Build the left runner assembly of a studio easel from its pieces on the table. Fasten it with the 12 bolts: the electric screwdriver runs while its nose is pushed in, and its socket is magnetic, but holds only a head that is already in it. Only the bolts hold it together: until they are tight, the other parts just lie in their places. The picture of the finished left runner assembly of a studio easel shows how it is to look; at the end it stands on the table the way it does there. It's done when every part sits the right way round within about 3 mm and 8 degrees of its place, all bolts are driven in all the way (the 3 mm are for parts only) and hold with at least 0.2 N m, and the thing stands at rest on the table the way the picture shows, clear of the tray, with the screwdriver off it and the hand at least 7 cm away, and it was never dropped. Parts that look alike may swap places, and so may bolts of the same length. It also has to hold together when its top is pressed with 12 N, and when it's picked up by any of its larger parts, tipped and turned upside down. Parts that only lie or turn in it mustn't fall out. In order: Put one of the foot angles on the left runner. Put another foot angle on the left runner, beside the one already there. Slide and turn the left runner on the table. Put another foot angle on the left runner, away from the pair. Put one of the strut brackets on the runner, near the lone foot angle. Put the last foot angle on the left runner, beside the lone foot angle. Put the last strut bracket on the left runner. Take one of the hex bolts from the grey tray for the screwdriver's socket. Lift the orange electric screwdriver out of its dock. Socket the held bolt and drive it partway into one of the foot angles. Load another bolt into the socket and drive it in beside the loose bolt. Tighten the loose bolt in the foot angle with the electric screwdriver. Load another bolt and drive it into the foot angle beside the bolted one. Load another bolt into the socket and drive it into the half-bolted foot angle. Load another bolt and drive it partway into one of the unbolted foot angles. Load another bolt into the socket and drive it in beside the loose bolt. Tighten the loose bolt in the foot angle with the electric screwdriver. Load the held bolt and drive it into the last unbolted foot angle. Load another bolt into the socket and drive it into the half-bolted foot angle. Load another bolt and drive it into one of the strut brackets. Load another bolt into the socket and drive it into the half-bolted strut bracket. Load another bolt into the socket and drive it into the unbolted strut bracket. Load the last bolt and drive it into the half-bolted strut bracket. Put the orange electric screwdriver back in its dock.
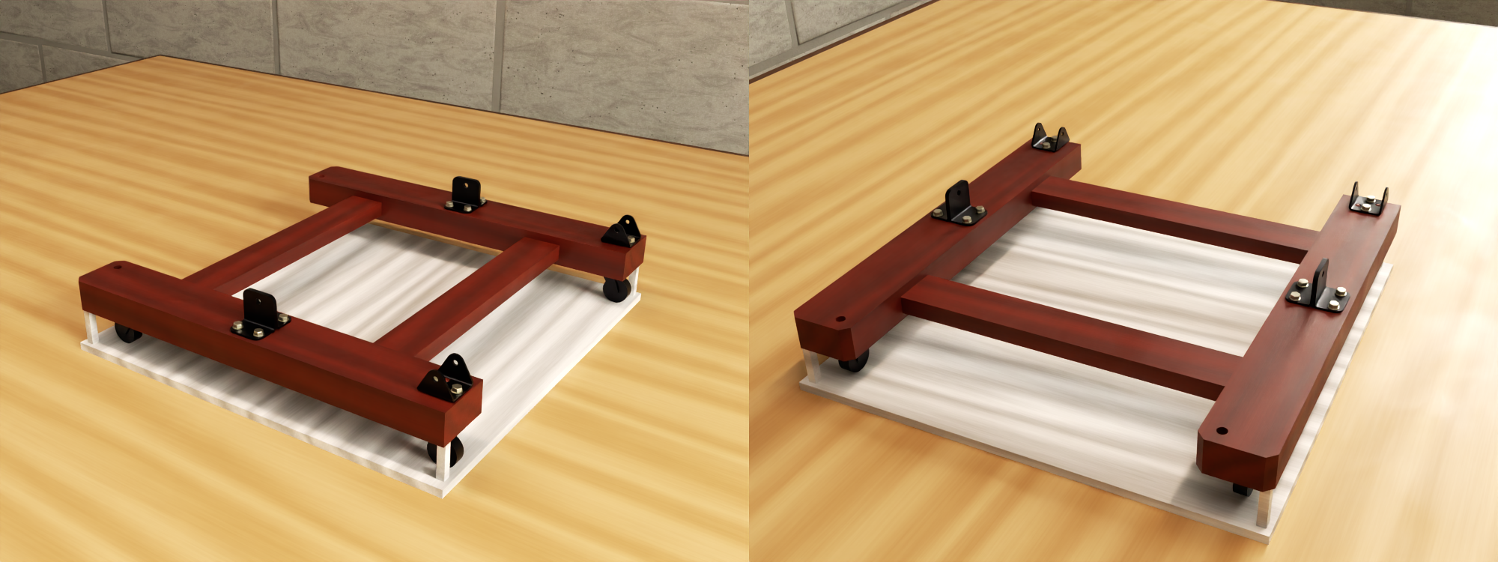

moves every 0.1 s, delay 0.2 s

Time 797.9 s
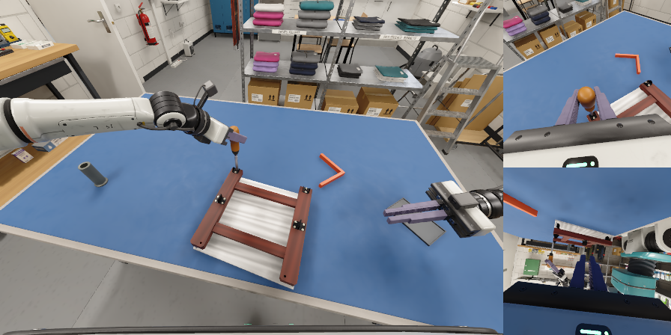C549 R589612305405532500500500400009e634547247 L489597369548569554575500434035e397534291

L500481499
L501485500
L500489500
L500493500
hold
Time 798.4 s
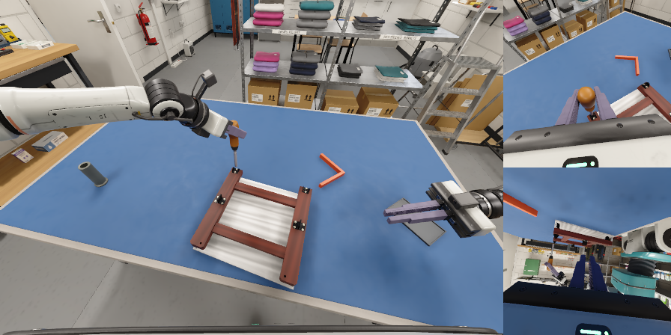C549 R589612305405532500500500400009e634547247 L489591369547570554575500434035e397530290

hold
hold
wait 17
L500500500
L500503500
L500506500500500499500
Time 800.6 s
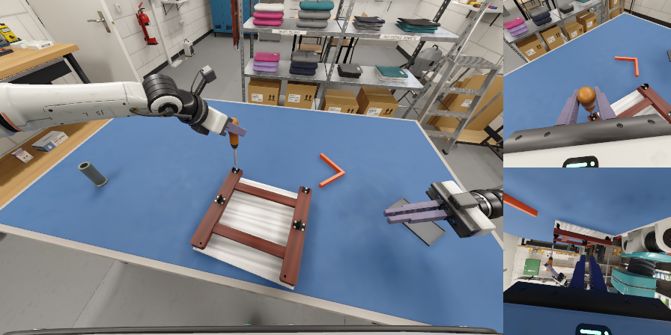C549 R589612305405532500500500400009e634547247 L489589369547569554575500434035e397530290

L499510499501500499500
L499511499e500503500
Re499499502 L500508500
L500504500
hold
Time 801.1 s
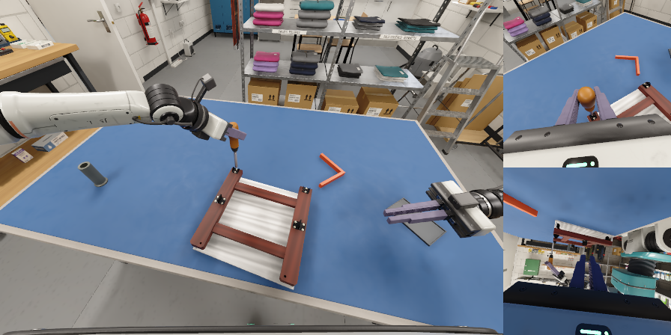C549 R589612305405532500500500400009e634547247 L489593369548569555575500434035e397531290

hold
hold
hold
L500499500
hold
hold
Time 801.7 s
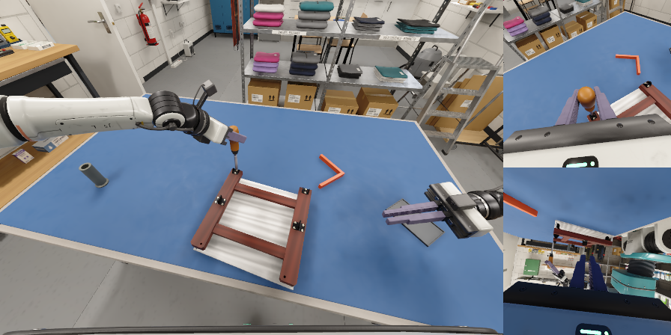C549 R589613305405532500500500400009e634548248 L489596369548569555575500434035e397532290

R500500500
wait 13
L500501500
L500503499
L501503499
L500502499
L500501500
hold
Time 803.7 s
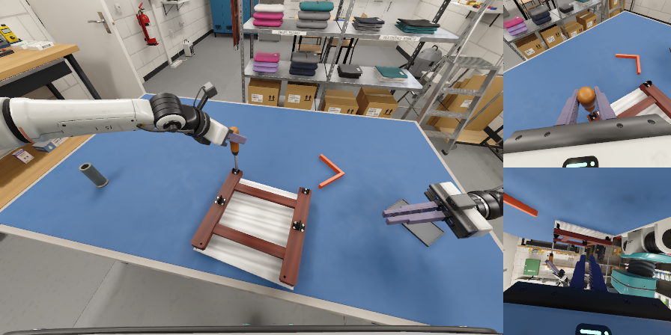C549 R589613305405532500500500400009e634548248 L489597369548569555575500434035e397533291

L500500500
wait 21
L500501500
L500503500
L500505500
L500507500
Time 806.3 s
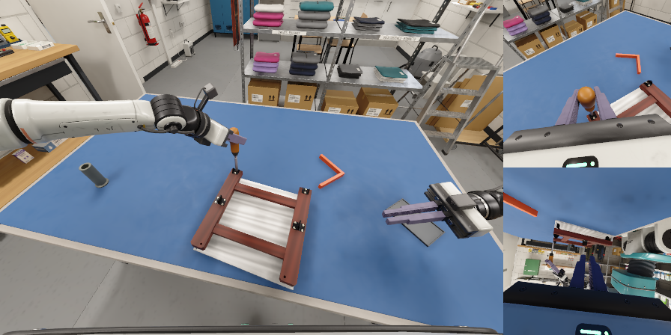C549 R589613305405532500500500400009e634548248 L489598369548569555575500434035e397533291

L500507500
hold
L500506500
hold
L500506500
